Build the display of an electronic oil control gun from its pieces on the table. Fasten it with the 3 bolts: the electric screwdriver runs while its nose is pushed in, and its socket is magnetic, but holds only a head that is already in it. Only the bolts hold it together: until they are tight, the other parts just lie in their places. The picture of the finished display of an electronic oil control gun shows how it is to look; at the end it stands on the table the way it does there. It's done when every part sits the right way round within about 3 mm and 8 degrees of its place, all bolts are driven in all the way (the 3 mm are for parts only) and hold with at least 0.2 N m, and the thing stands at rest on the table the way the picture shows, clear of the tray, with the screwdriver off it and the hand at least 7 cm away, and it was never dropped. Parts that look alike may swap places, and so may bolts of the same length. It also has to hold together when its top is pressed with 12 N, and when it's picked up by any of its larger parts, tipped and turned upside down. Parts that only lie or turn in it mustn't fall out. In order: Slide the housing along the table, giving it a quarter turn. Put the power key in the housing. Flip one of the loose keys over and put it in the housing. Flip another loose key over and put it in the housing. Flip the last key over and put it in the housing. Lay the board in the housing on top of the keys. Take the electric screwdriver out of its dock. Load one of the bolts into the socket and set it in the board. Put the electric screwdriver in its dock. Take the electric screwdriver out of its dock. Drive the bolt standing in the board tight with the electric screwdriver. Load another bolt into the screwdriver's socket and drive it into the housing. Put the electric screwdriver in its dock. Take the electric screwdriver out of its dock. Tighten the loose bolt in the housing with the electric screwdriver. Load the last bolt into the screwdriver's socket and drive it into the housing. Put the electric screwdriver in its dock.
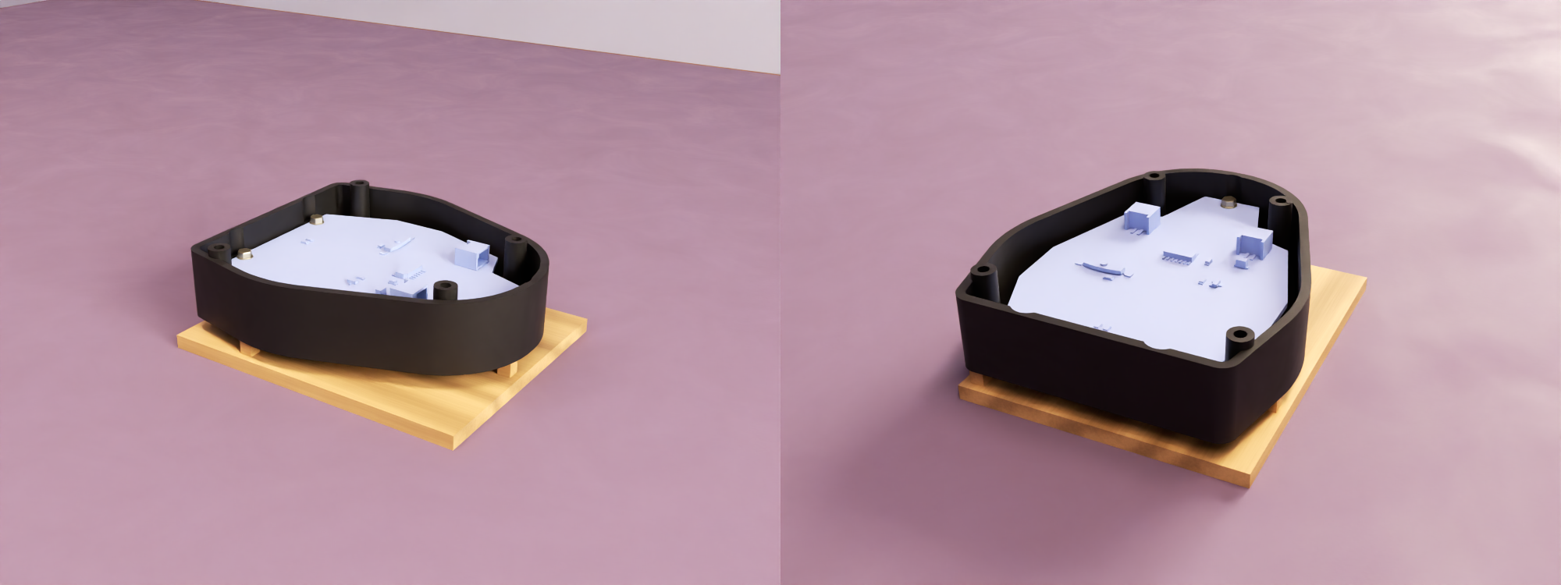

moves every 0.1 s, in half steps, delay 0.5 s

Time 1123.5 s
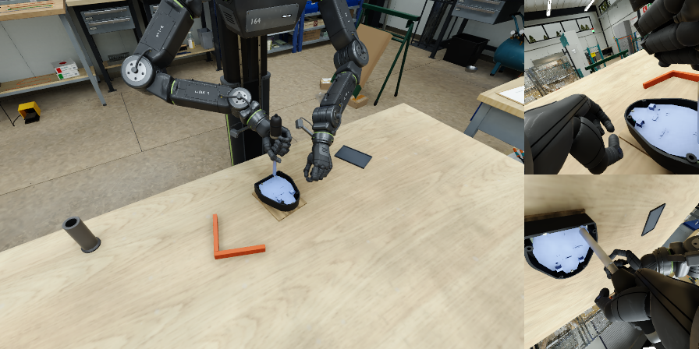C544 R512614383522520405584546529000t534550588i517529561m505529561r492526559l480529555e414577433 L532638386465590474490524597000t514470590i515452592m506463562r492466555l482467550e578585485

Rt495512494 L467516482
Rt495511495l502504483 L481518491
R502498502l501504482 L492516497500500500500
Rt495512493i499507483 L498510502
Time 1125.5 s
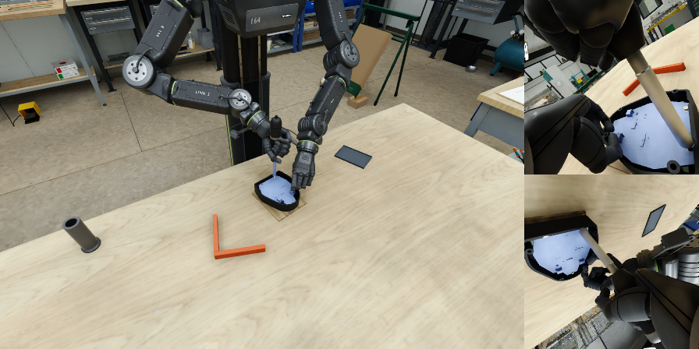C544 R512615383522520405584546529000t534550587i516529561m505529561r492526559l480529555e414577433 L522642380479593469515534593000t515468590i515452592m506463562r492466555l482467550e567583477

Rl501504482
hold
Rl501504483 Lt500504502
Rl501504482 Lt500505502e481518513
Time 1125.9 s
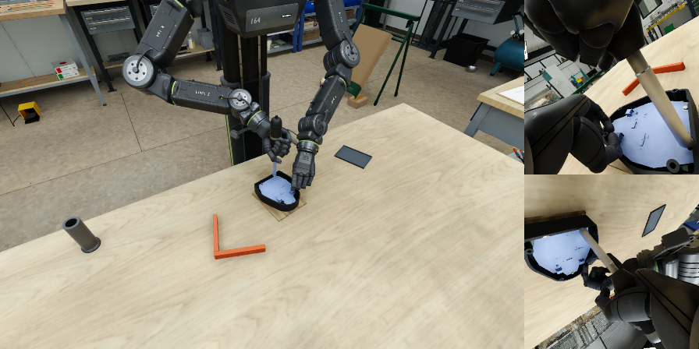C544 R512615383522520405584546529000t534550587i517529561m505529561r492526559l480529555e414577433 L522642380479593470515534593000t515468590i515452592m506463562r492466555l482467550e567583477

Ri500507483
Rl501504483
R502500502l501504482
R502502502
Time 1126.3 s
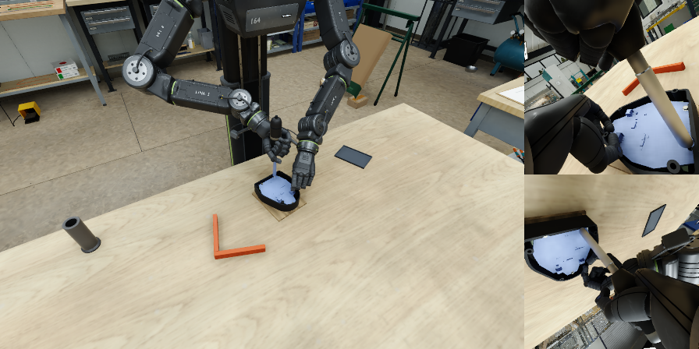C544 R512615383522520405584546529000t534550587i517529561m505529561r492526559l480529555e414577433 L522642380479593470515534593000t515468590i515452592m506463562r492466555l482467550e567583477

R502504502l502504483 Lt501505502
R500504500l501504482
R500504500
Rl501504483
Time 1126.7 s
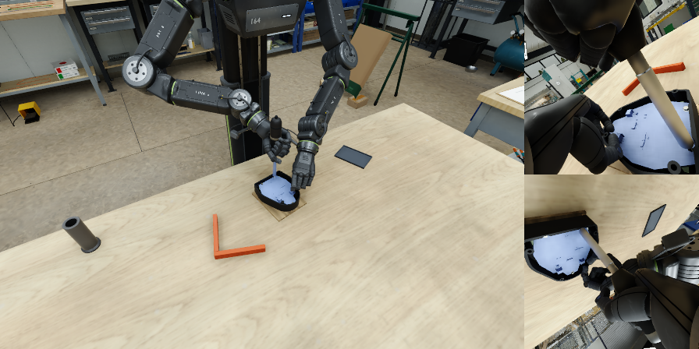C544 R512615383522520405584546529000t534550587i517529561m505529561r492526559l480529555e414577433 L522642380479593470515534593000t514469590i515452592m506463562r492466555l482467550e566584478

R500506502 Lt501505503
hold
hold
hold
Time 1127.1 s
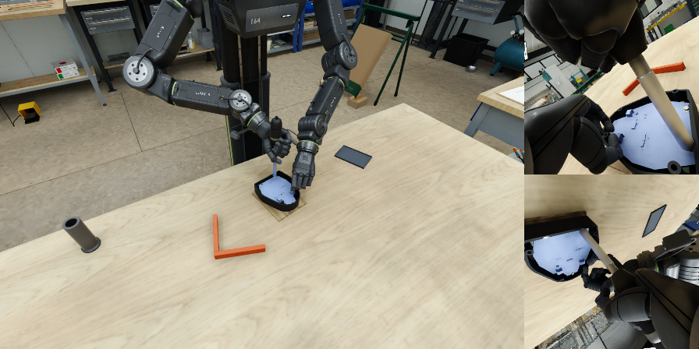C544 R512616383522520405584546529000t534550587i517529561m505529561r492526559l480529555e414577433 L522642380479593470515534593000t515469590i515452592m506463562r492466555l482467550e566584478

R500504502 Lt500506502
R500504502
Rl502504482
R502504502 Lt501505502
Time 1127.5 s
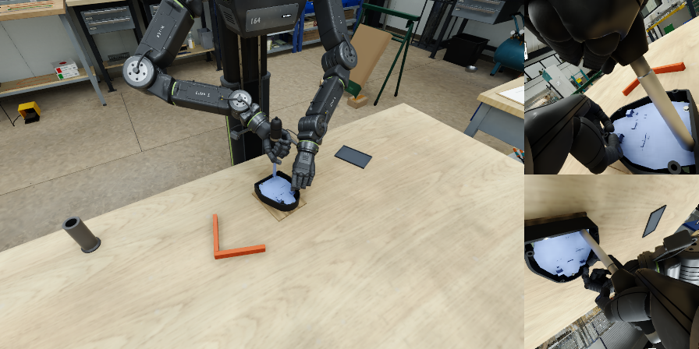C544 R512616383522521405584546530000t534550587i517529561m505529561r492526559l480529555e414577433 L522642380479593470515534593000t515469591i515452592m506463562r492466555l482467550e566584478

R500496498500500500500i500507485r499508482
R502498496498500498500t496510495
hold
Rm500506483l502505485
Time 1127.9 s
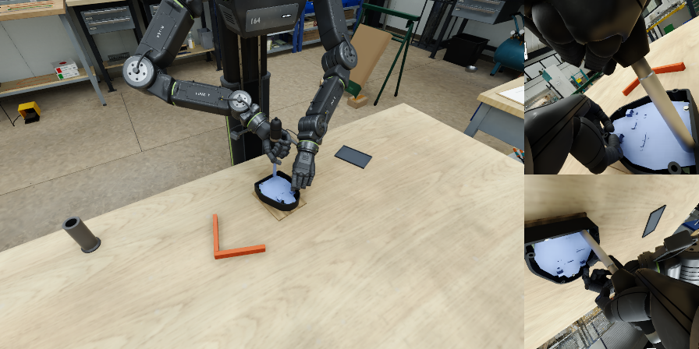C544 R512616383522521405584545530000t534550587i516529560m505529560r492526558l480529554e414578434 L522642380479593470515534593000t515470591i515452592m506463562r492466555l482467550e566584478

Rt496510494i500508486
hold
Rm501506484
Ri501508486
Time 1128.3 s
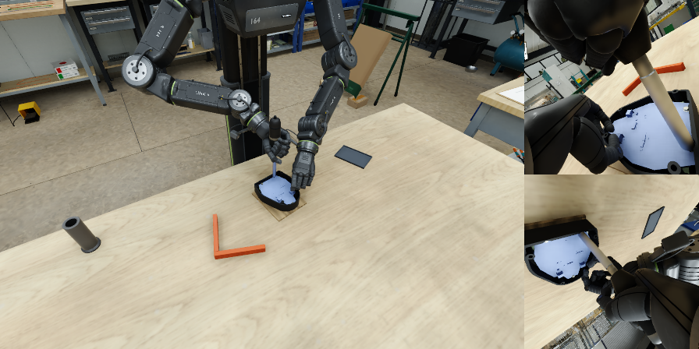C544 R512616383522523405584545531000t533552587i516529558m505529558r492525556l480528552e414577433 L522642380479593470515534593000t515469590i515452592m506463562r492466555l482467550e566584478

Lt500506502
Ri501508487
hold
hold
hold
Ri501508488m501507485
hold
hold
hold
Ri502508488
hold
hold
hold
Ri501508489l502505484
Rm500507486
hold
Rr500508482
hold
Lt501506503
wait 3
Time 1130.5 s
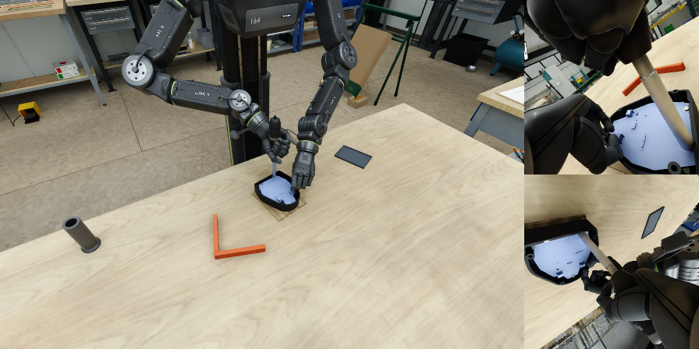C544 R512616383523523405584545531000t533552586i517530559m505529558r492525556l480528552e414577433 L522642380479593470515534593000t514469590i515452592m506463562r492466555l482467550e566584478

Ri501508489
Rm501507487 Lt501506502
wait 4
Rl503505484
hold
hold
Rm500507487
hold
hold
Lt500505502
hold
hold
Ri501508490
hold
Rm500507488 Lt500505501
hold
hold
R502502498496502500500l502505484
Lt501505502
hold
R502500498t495510494i501508489r499508482 L502512502
hold
hold
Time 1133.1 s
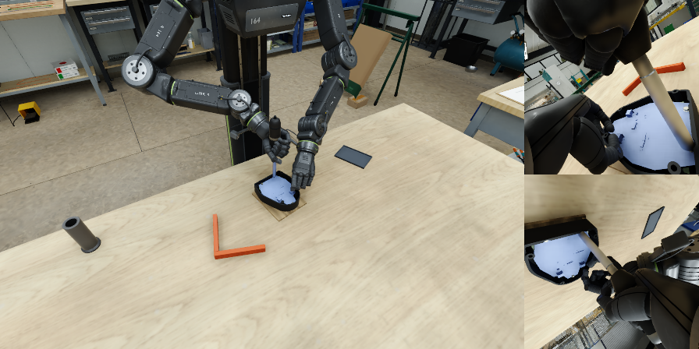C544 R512616383522523405584546531000t533552586i517530559m505529559r493526556l481528552e414577433 L522642380479593470515534593000t514469590i515452592m506463562r492466555l482467550e566584478

Lt500504503
Rt496510495
R502500498496500498500
hold
hold
Lt501504502
hold
Lt501504501
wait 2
